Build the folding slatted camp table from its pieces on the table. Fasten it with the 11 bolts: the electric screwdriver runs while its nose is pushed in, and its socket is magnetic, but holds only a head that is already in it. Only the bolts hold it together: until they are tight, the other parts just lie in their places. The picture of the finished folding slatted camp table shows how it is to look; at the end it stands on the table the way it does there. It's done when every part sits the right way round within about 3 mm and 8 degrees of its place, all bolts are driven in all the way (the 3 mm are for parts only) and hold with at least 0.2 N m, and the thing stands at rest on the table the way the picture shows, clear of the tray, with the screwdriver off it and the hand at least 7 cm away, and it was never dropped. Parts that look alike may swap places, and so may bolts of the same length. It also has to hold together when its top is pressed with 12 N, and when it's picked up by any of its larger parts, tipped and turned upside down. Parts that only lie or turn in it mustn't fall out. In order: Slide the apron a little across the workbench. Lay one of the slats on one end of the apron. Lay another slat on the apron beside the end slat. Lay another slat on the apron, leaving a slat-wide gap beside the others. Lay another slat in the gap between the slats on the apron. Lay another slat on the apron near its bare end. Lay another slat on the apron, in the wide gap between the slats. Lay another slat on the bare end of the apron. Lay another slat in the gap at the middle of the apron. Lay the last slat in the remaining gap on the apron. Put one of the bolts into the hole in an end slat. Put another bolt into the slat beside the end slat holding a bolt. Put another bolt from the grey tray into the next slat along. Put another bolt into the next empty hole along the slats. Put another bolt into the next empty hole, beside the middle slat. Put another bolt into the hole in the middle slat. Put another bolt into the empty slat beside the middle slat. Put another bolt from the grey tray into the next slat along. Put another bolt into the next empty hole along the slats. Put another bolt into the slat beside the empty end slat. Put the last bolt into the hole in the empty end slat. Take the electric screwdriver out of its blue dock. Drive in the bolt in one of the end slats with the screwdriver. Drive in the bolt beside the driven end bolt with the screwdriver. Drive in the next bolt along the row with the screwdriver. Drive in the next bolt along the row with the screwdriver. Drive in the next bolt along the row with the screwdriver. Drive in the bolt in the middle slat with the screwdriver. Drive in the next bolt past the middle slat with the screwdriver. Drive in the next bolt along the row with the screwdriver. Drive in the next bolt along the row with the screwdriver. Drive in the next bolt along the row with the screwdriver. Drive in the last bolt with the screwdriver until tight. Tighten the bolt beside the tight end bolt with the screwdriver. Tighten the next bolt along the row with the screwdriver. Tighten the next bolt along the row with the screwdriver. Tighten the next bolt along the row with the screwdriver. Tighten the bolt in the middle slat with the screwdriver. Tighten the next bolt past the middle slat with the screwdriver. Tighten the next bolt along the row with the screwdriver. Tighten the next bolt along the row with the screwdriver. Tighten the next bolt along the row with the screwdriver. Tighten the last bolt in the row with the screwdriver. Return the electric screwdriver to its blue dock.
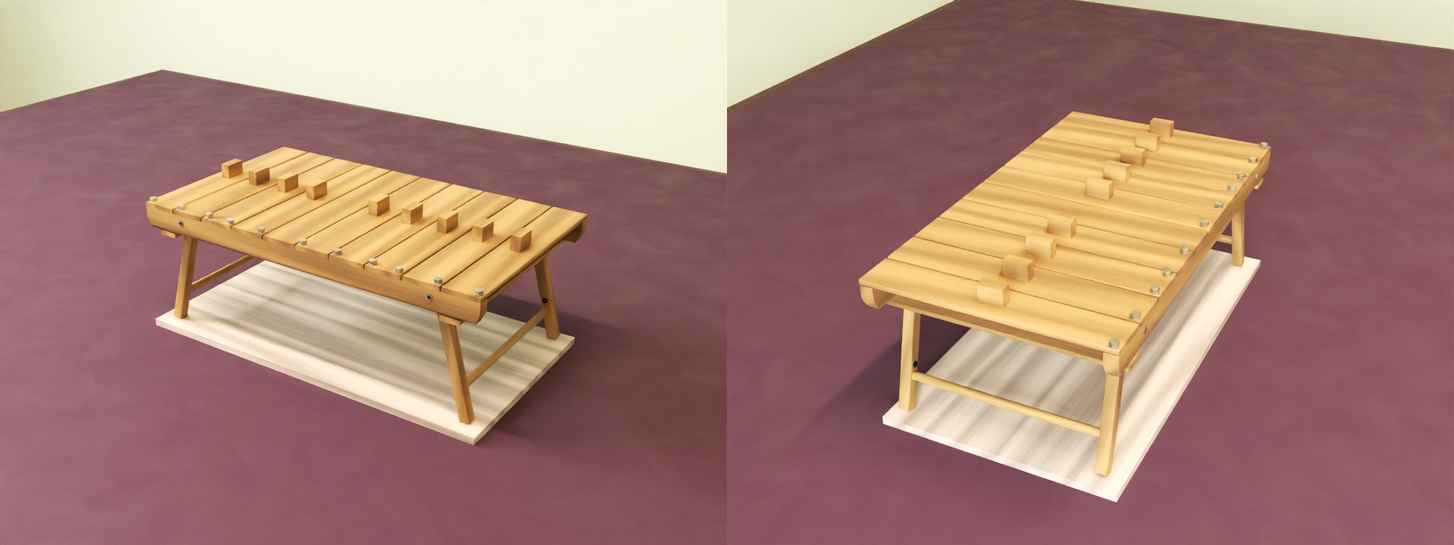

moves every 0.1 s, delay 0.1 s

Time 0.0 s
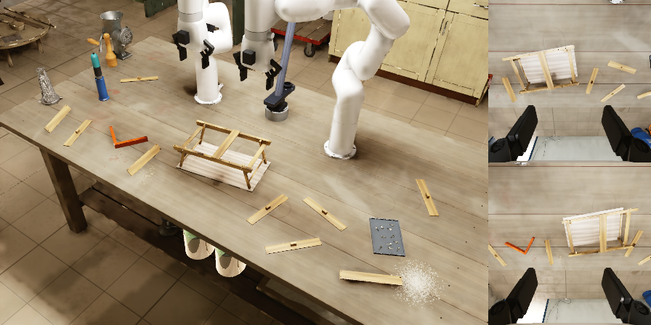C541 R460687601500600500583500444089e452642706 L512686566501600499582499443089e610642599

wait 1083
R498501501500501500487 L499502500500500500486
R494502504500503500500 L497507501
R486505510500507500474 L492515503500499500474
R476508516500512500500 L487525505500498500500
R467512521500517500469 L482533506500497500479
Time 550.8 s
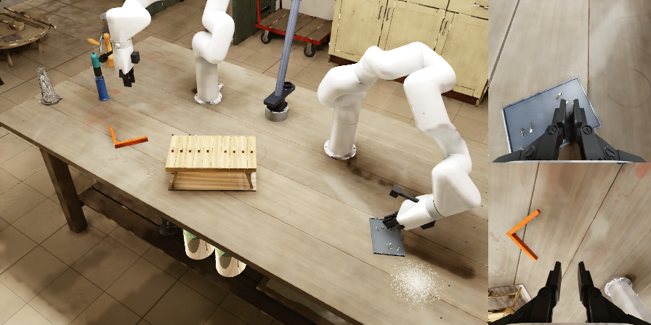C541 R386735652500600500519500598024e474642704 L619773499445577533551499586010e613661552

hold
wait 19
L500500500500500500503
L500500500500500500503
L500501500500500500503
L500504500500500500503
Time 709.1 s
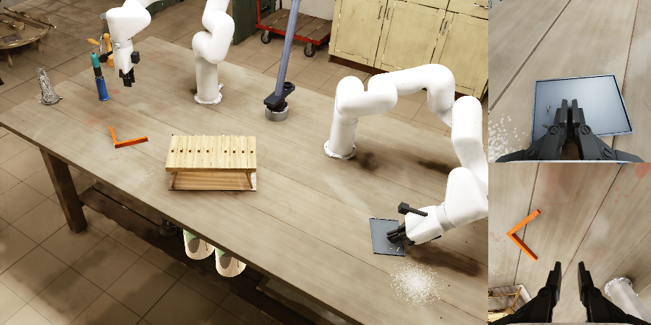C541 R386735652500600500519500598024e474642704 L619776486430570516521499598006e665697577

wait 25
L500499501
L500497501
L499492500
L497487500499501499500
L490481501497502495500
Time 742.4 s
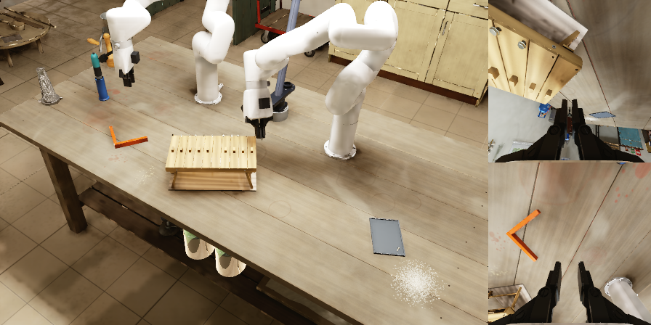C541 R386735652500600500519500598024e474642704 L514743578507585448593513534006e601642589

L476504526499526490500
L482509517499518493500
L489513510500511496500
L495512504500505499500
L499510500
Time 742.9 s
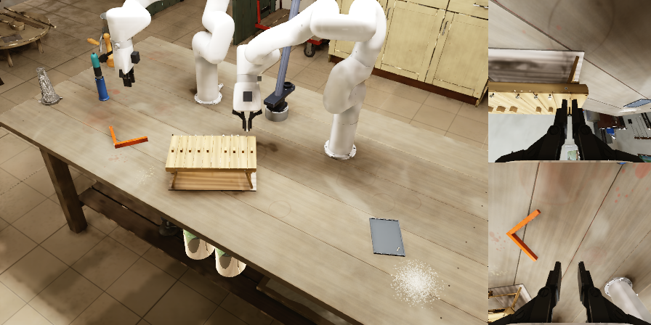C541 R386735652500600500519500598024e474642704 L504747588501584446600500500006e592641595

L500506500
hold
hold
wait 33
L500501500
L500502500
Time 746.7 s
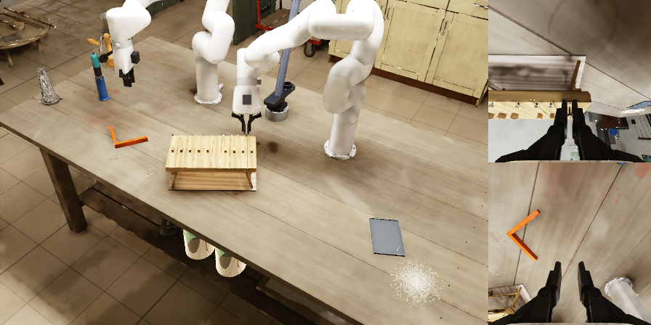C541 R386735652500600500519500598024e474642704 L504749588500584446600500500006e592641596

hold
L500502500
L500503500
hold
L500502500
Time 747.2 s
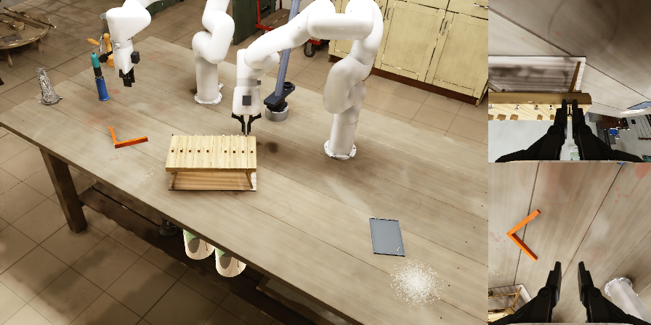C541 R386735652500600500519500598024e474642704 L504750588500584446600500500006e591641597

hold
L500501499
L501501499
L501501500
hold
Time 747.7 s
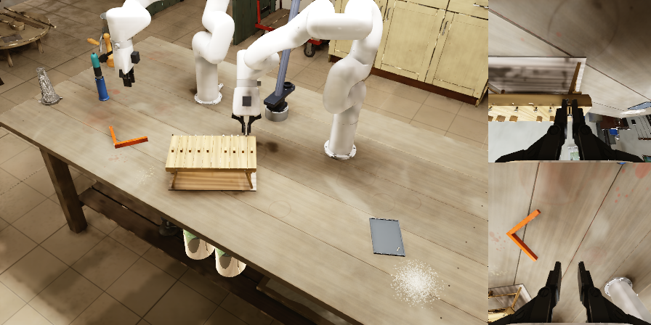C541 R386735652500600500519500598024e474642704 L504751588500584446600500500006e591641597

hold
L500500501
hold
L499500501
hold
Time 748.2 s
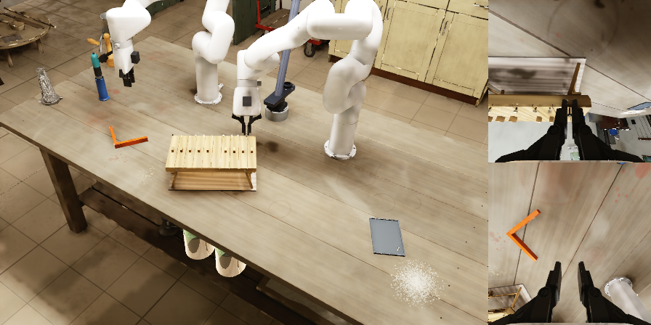C541 R386735652500600500519500598024e474642704 L504751589500584446600500500006e591641597

L499500500
L499500499
hold
L500500499
L500501500
L500502500
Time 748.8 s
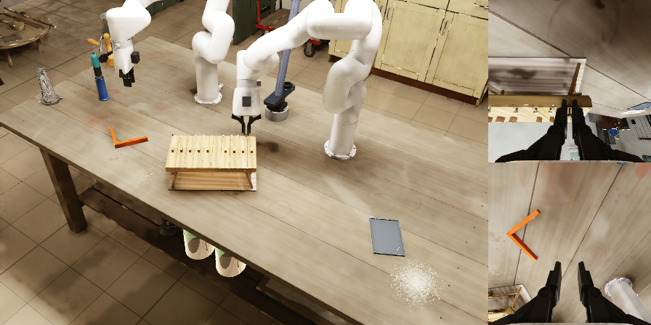C541 R386735652500600500519500598024e474642704 L504751588500584446600500500006e591641597

hold
L500501500
hold
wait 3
L500500500500501500514
L500500500500501500504
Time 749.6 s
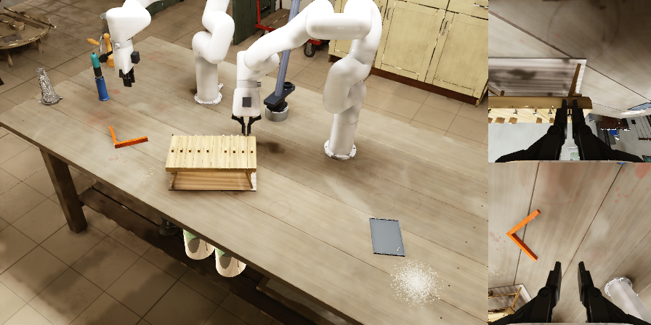C541 R386735652500600500519500598024e474642704 L504752588500584446600500500006e590641597

hold
hold
hold
hold
hold
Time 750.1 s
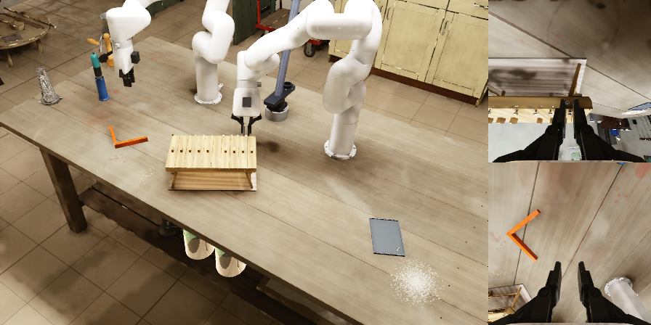C541 R386735652500600500519500598024e474642704 L504752588500584446600500499010e590641597

hold
hold
hold
hold
hold
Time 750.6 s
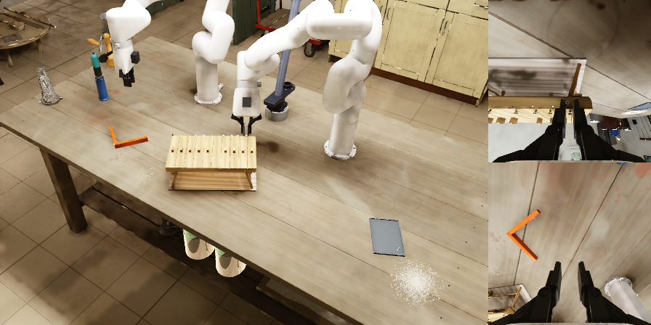C541 R386735652500600500519500598024e474642704 L504752588500584446600500499010e590641597

hold
hold
hold
hold
hold
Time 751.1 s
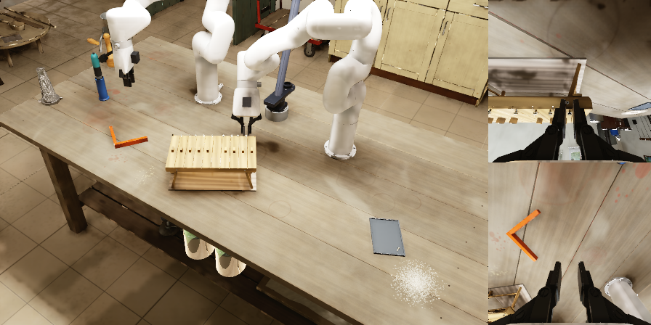C541 R386735652500600500519500598024e474642704 L504752588500584446600500499010e590641597

hold
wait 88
L500499500
L500496500
L500490499501499500500
L501484497501498501500
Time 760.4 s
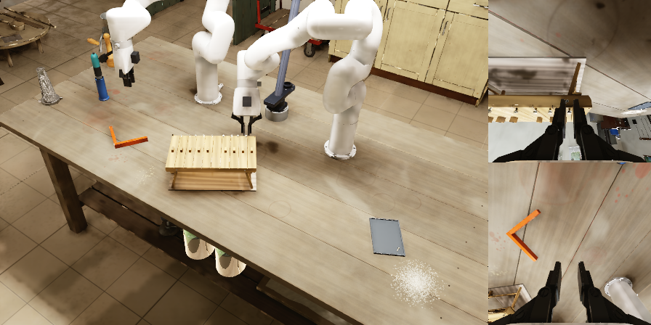C541 R386735652500600500519500598024e474642704 L504750588500584446600500499010e591641596

L502482490503495502500e516500488
L504483481505492504500
L507486469507487506500
L510491460510482509500
L513497452511478510500
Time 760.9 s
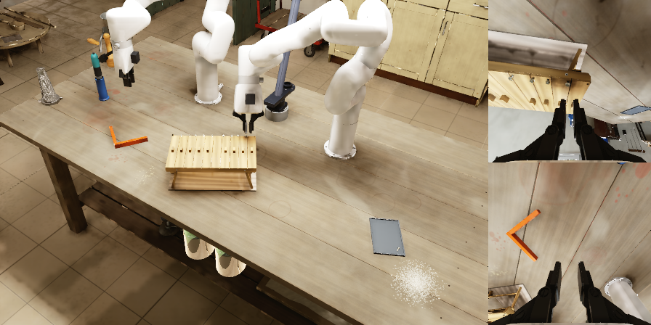C541 R386735652500600500519500598024e474642704 L507742577501589455598508518010e602642587

L514498450512477509500e526506486
L516499449511477508500
L517498450510478508500
L519499451510478507500e519506494
L523499450510478506500
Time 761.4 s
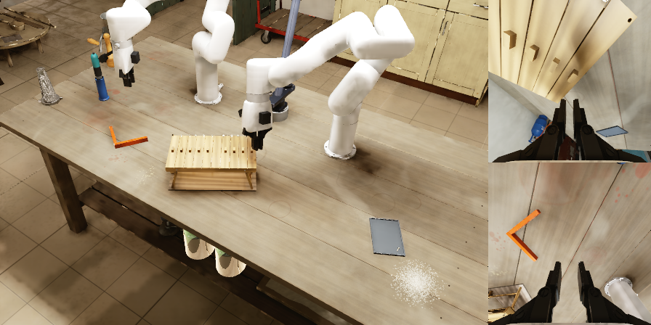C541 R386735652500600500519500598025e474642704 L516742551501597474580514558010e615646581

L525499454509479505500
L528499454508478504500e512504499
L529499456508478503500
L531500457508479502500
L534500458507479502500e505501501
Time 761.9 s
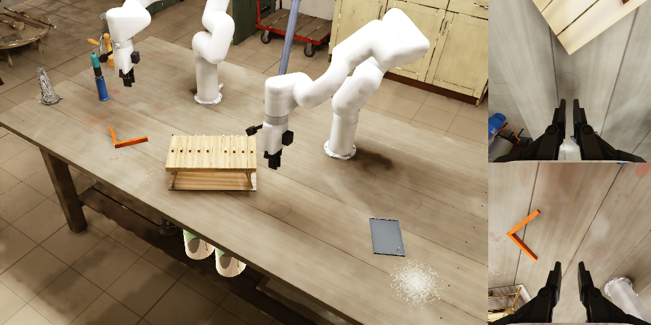C541 R386735652500600500519500598024e474642704 L530741528502599490552508585010e621648580

L536500458506479502500
L537499460505479501500
L539499461505479501500e500500501
L540500464503479501500
L542502465501479502500
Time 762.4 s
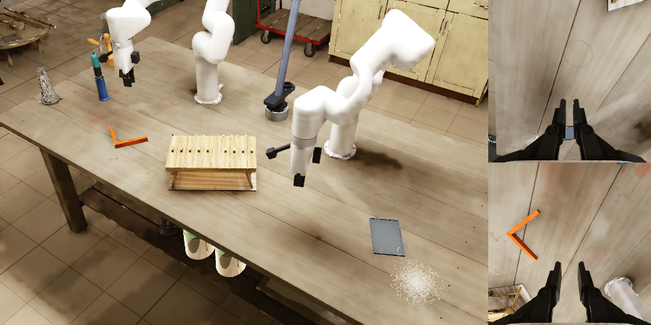C541 R386735652500600500519500598024e474642704 L549741508501600499517501599010e622648581

L542505469499480503500
L544507469496480504500e509501508
L544512472494481506500
L544515473492480507500
L546517475492480509500
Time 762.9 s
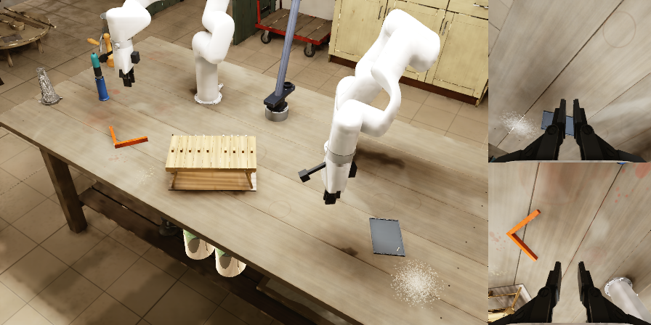C541 R386735652500600500519500598025e474642704 L572746492493599492480507598010e627649584

L543517478491482510500
L547519479491481512500
L545519481491481513500
L548521482491480514500
L545521484491482515500
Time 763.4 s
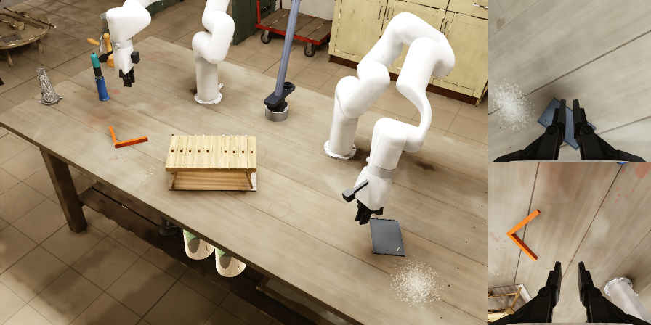C541 R386735652500600500519500598024e474642704 L595755482479594473447512584010e637653588

L547523487492482516500
L546523487492482518500
L540523489492484517500
L537525492493486515500
L523521494494491511500
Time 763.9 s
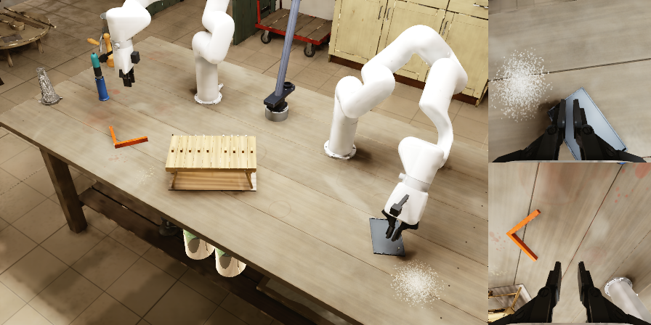C541 R386735652500600500519500598024e474642704 L617767476465581454423503564010e653668590

L515518496496494507500
L506512497498497503500
L501508499
L500504500
hold
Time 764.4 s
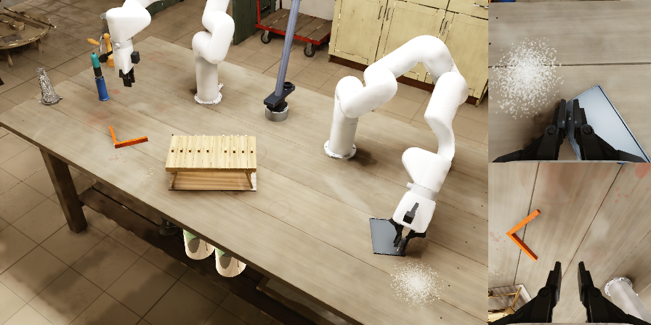C541 R386735652500600500519500598024e474642704 L621773475462577449419500559010e658674589

L499500500
L500500500
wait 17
L500500500500500500503
L500500500500500500503
L500500500500500500503
L500503500500500500496
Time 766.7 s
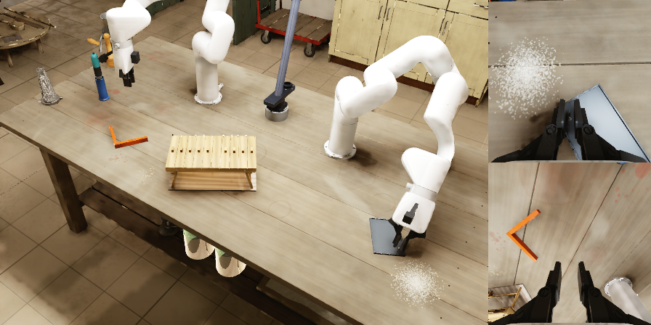C541 R386735652500600500519500598024e474642704 L621773475462577449419500559013e658674588

L500506500
L500507500
L500506499
L500505500
L499504500
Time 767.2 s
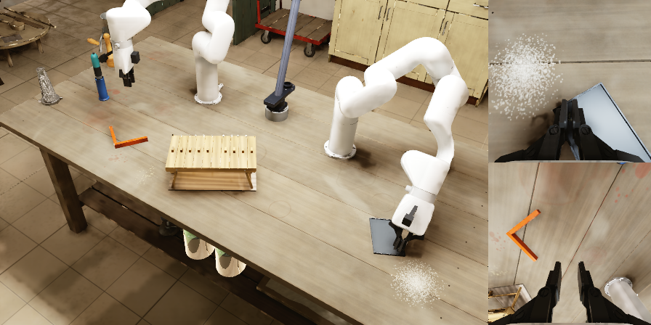C541 R386735652500600500519500598024e474642704 L621776475462577449419500559007e658675587

L500503500
L500502500
L501501500
hold
L501501500500500500495
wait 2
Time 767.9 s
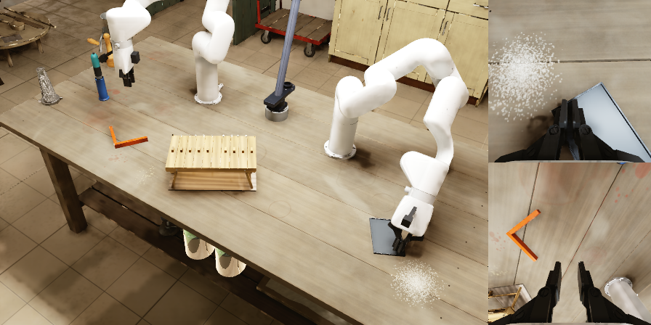C541 R386735652500600500519500598024e474642704 L621777475462577449419500559006e658675586

hold
L501499501
hold
L499501500
L496500499
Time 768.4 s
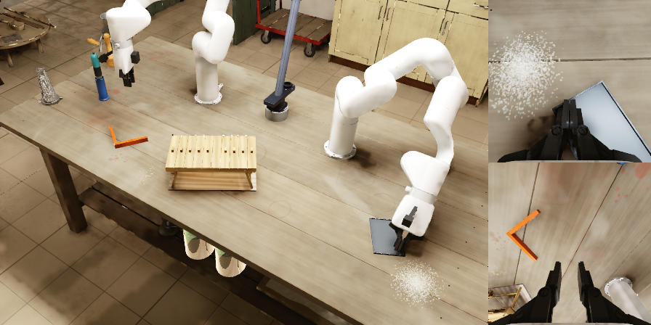C541 R386735652500600500519500598024e474642704 L621776475462577449419500559002e658675586

L497499499
L497499500
L497500500
L497501500
L499501500500500500514
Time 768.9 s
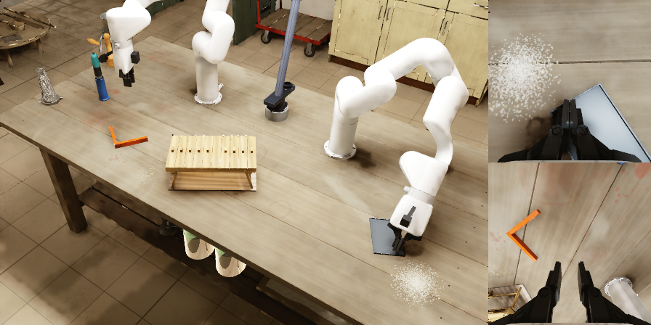C541 R386735652500600500519500598024e474642704 L620776475462577449419500559002e658675585

L499500500500500500504
L500500501499500501500
L501499503496500503500
L503500505494500504500
L505501506494500504500
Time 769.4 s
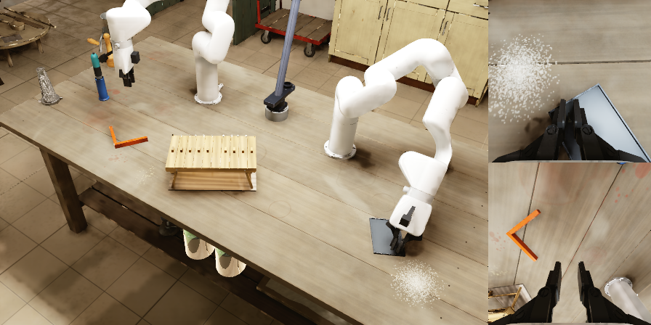C541 R386735652500600500519500598024e474642704 L620776475460575446419500559010e660678589

L502500503495500504500
L502501502
hold
hold
L500501500500500500490
hold
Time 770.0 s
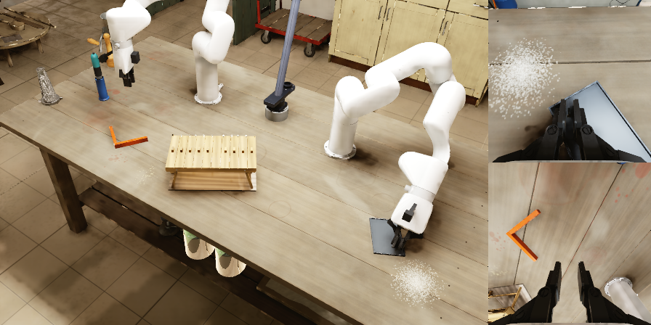C541 R386735652500600500519500598024e474642704 L621776477457570442419500559010e663682592

hold
L501501500
hold
hold
hold
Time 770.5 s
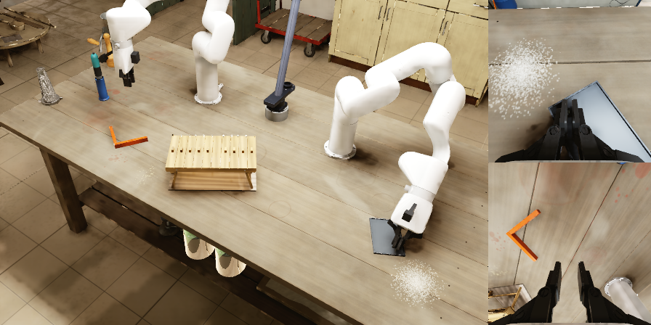C541 R386735652500600500519500598024e474642704 L621776477457570442419500559006e664683592

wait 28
L500500500
L500498500
L499493500501500499500
L497487500501501498500
L489482502502504494500
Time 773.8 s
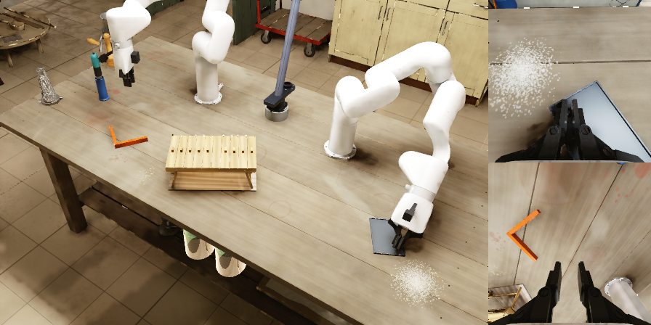C541 R386735652500600500519500598024e474642704 L620775477458570443419500559006e662680593

L481480506504507490500
L468477508507512484500
L461479511509515480500
L454480513510518479500
L452482516511519479500
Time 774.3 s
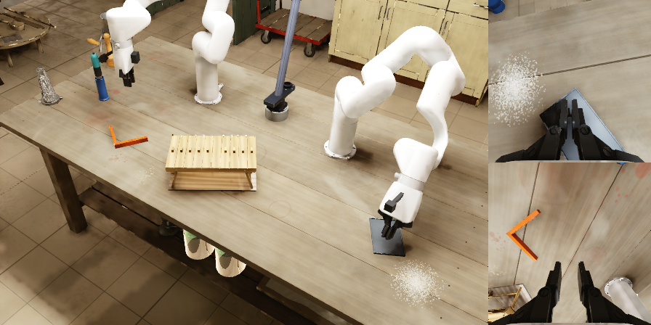C541 R386735652500600500519500598024e474642704 L607765481468585457433512573006e644659589

L452483518511520481500
L452484520511520483500
L452484522511521484500
L451485523511521486500
L453487525510522488500
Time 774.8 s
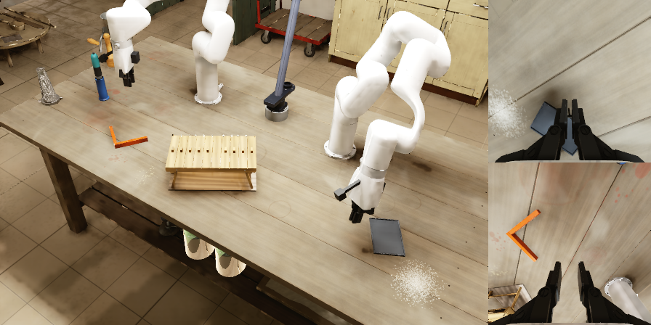C541 R386735652500600500519500598024e474642704 L583757491487598483467512594006e629650586

L454488527509521490500
L454489529507521492500
L455490531506522493500
L459492532504521495500
L458491534501522497500
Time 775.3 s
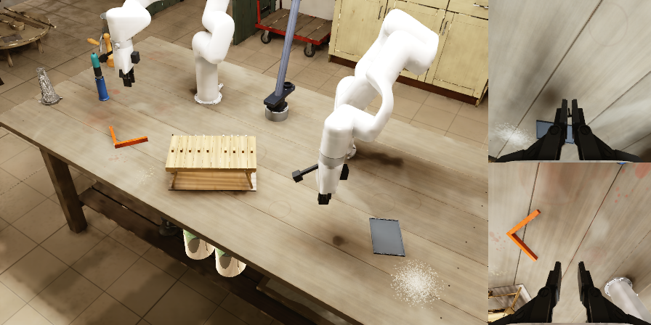C541 R386735652500600500519500598024e474642704 L560751506499600498506502600006e624648582

L460492537499522498500
L461493538497522498500
L462494540495522498500e499499502
L464495542493522498500
L467495543493522498500
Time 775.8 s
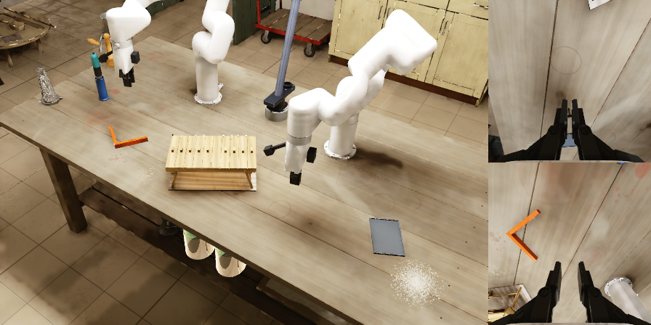C541 R386735652500600500519500598024e474642704 L540748525502600492544506590006e624648582

L469495544492522497500
L471495545491523496500e493497501
L474497546491523495500
L476497547491523495500
L479497548491523494500e486495501
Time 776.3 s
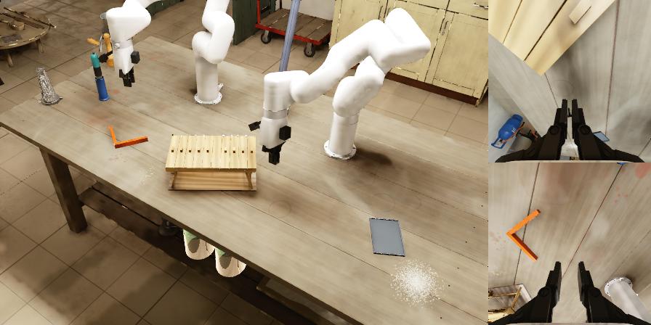C541 R386735652500600500519500598024e474642704 L524745548502597476576514564006e621647581

L481496550491524492500
L483497552490524491500
L485497550489524490500
L486498550489524489500e470490514
L489501545490521489500
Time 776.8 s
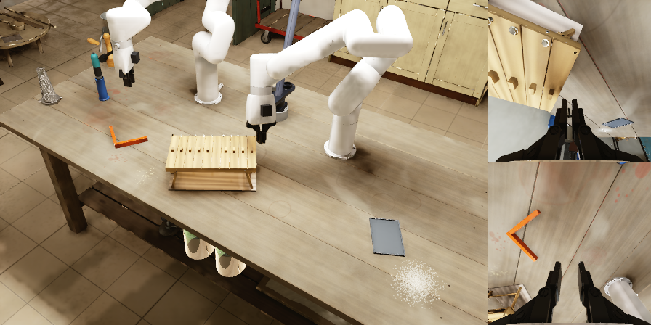C541 R386735652500600500519500598024e474642704 L515744573503591458597508523006e609643584

L492505537491517491500
L495509527493513493500
L496512516496507496500
L499512506499503498500
L499509502
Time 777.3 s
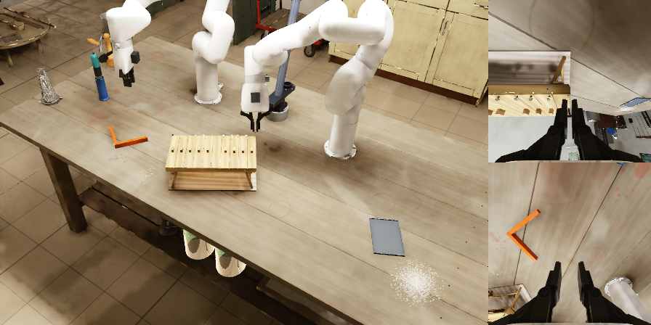C541 R386735652500600500519500598024e474642704 L512748588503584446600497500006e598641592

L500505500
hold
hold
hold
hold
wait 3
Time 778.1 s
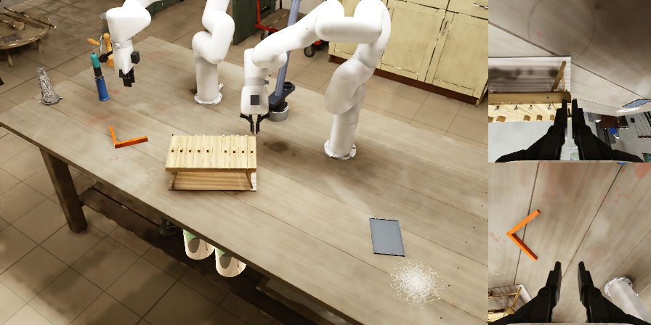C541 R386735652500600500519500598024e474642704 L512749588502584446600497499006e597641592

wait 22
L500501500
L500501500500500498500
L500501500500500496500
L499501500500500495500
L500503500500500494500
L500502500500500494500
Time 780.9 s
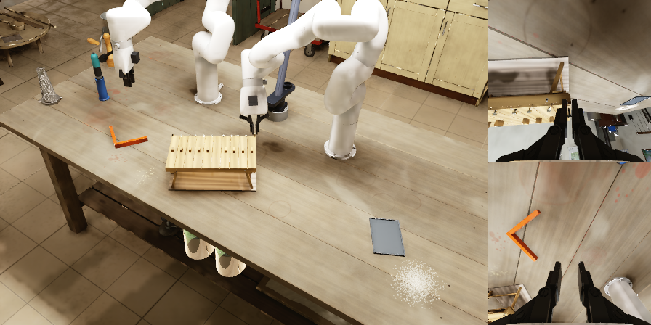C541 R386735652500600500519500598024e474642704 L512750588508584446600490499006e594641595

L500502500500500495500
hold
L500502500
L500502499
hold
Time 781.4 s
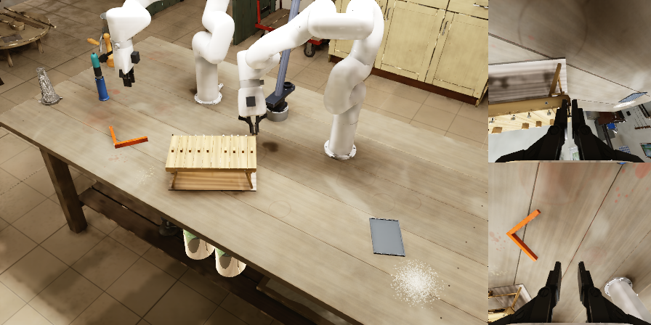C541 R386735652500600500519500598024e474642704 L512751588511583446599486499006e592641597

hold
hold
L501501499
L501500500
hold
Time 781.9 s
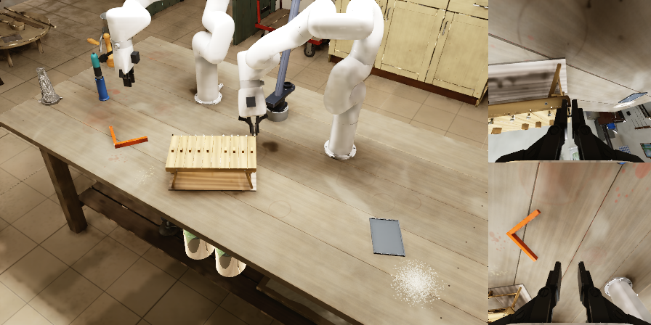C541 R386735652500600500519500598024e474642704 L512751588511584446599486499006e592641597

L500501501
hold
L499501501
hold
L499500499
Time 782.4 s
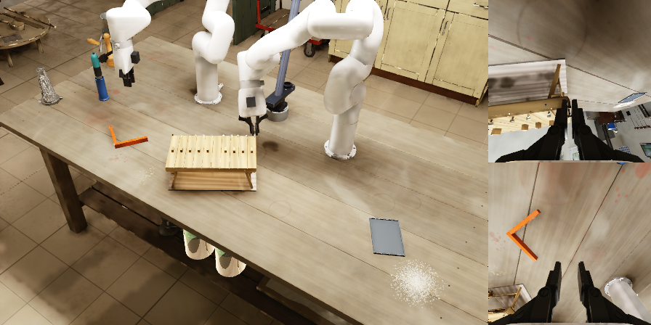C541 R386735652500600500519500598024e474642704 L512751588511583446599486499006e592641597

hold
hold
hold
L500500500
L501500500
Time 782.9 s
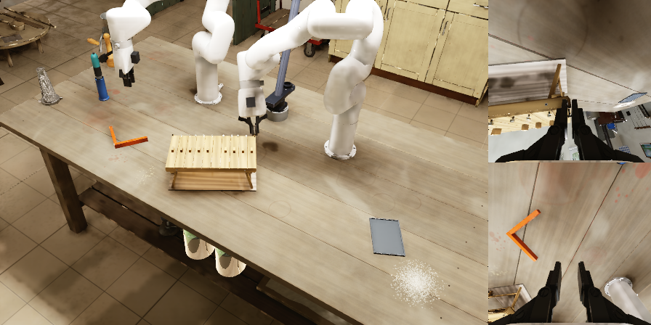C541 R386735652500600500519500598024e474642704 L512751588511584446599486499006e592641597

hold
hold
hold
hold
hold
